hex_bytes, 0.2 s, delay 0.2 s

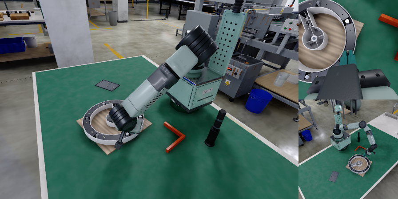R -43 558 527, 10 84 53, 99 -1 -16, 6. Camera 616, 4 58 81, 100 -6 0

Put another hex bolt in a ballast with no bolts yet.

800800800800800800C6C
